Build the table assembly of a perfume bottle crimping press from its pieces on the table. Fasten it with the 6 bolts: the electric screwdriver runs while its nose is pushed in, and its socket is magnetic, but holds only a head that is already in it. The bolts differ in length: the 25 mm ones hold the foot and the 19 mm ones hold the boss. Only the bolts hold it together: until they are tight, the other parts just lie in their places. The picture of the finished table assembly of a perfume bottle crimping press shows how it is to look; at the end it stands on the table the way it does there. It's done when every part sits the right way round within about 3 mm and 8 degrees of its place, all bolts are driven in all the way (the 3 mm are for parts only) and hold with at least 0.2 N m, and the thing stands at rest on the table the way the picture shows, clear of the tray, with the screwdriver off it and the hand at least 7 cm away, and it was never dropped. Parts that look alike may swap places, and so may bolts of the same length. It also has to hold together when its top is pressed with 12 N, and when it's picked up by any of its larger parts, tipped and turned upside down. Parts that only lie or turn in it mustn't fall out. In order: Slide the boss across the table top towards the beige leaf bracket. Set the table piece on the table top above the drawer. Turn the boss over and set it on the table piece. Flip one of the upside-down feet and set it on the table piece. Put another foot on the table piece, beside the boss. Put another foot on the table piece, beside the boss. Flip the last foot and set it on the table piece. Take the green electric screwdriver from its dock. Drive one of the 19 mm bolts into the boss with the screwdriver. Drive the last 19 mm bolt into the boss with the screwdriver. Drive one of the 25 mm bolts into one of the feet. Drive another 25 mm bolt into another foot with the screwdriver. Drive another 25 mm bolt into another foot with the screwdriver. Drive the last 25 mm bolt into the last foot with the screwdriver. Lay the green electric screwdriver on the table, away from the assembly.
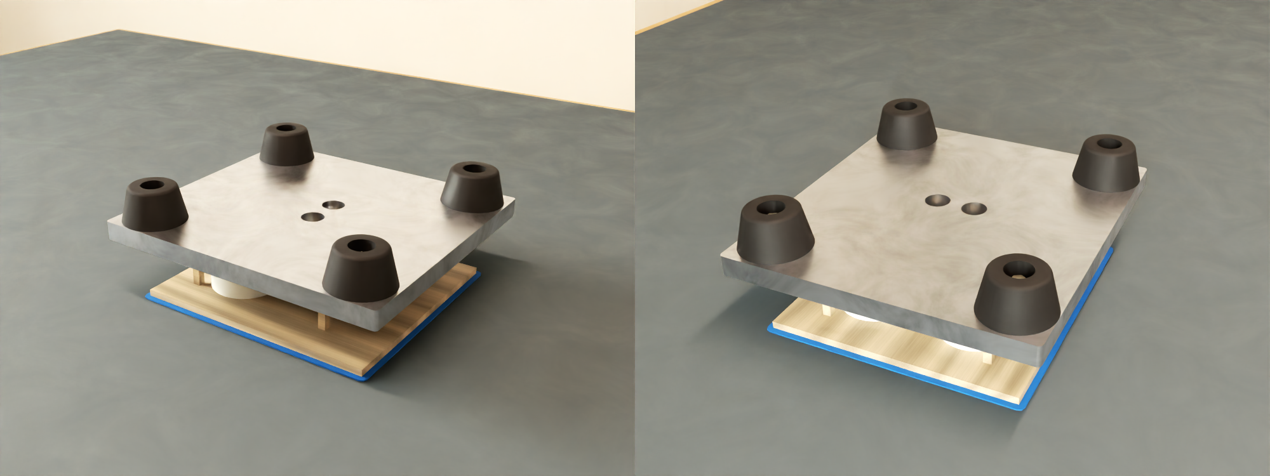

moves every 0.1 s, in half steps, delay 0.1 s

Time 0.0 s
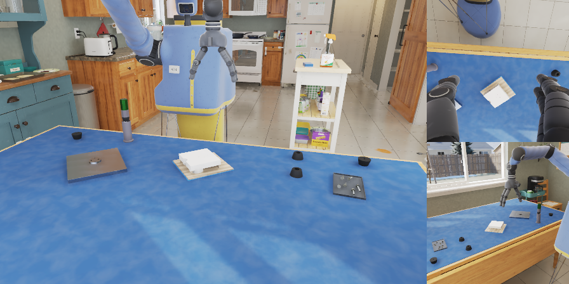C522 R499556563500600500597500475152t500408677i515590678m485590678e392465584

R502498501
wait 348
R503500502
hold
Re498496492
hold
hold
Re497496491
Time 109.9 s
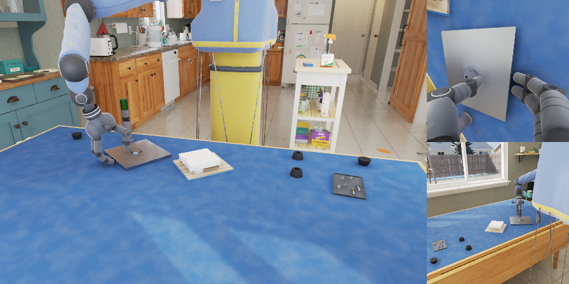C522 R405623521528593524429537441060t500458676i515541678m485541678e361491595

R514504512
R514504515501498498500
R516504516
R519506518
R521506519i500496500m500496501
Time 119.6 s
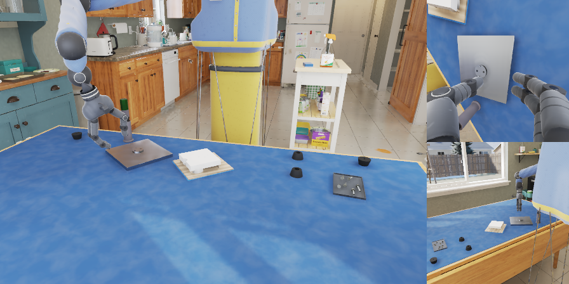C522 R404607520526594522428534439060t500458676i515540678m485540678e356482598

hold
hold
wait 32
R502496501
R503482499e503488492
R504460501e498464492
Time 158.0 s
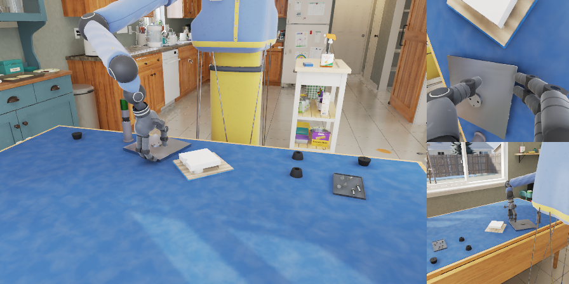C522 R443622526518594530451535421060t500458676i515540677m485540678e375507588

R490474486t500505500i500496500m500496500e500468483
R495458489t500499501i500501501m500501501e493444478
R497446493e490426476
R498438496m500502500e489418478
R498442499t500498500e491424482
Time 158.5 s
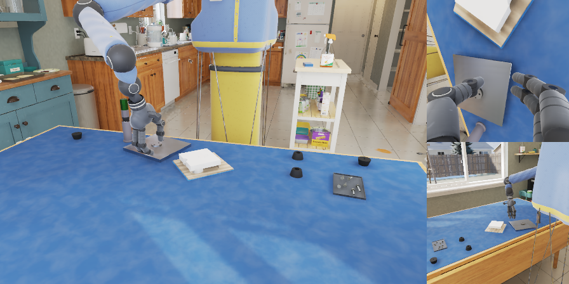C522 R441612523518594530451535420058t500459677i515539678m485540678e372491583

R500464500i500501500
hold
hold
hold
hold
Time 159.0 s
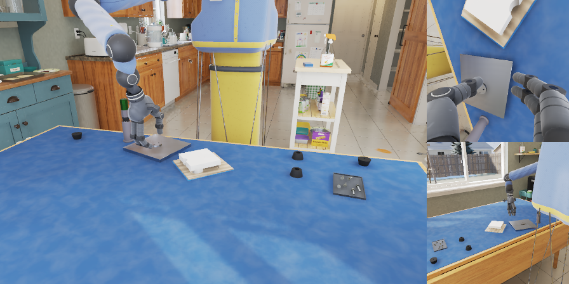C522 R441608523518593531451536421060t500458676i515540678m485540678e371486582

hold
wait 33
R503482502e502480494
R503462502e498454489
R502468504e498452489
R500500510501504498500e503474492
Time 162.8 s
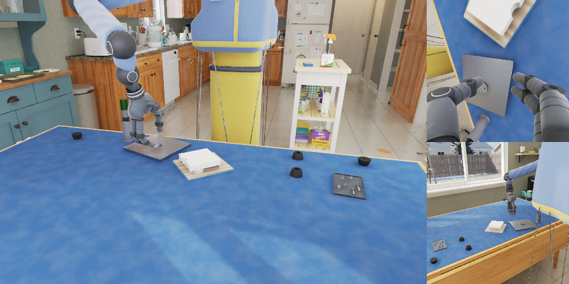C522 R441603523518594530451535420060t500458676i515540678m485540678e371478581

R498526511504506498500e506496495
R498540506
R501534503501502498500
hold
hold
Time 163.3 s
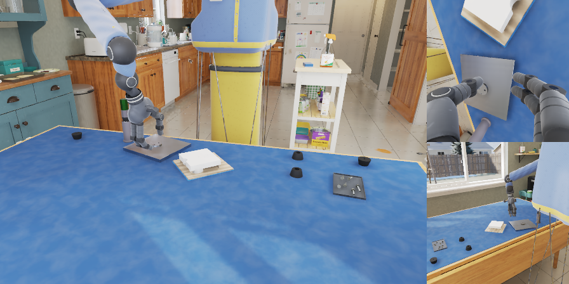C522 R440610524520592532449538423060t500458676i515540678m485540678e372480580

hold
hold
R502498501
hold
hold
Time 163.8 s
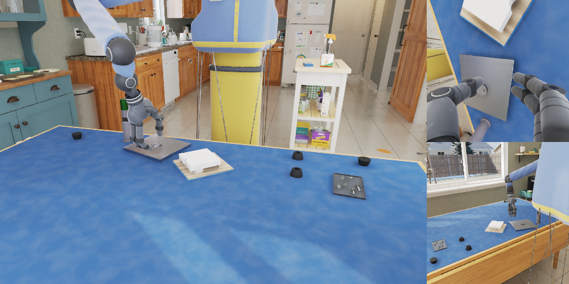C522 R440610525520593532449538423060t500458676i515540678m485540678e372480581

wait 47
R503500502
R503514502
R503532502
R502544504
R501544506e513526495
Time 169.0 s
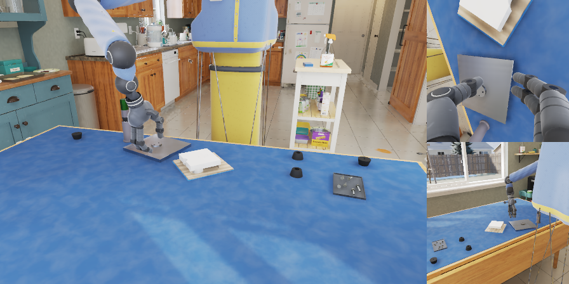C522 R440615525520593532449538423060t500458676i515540678m485540678e373484580

R504536505
R504528505
R504516505
hold
hold
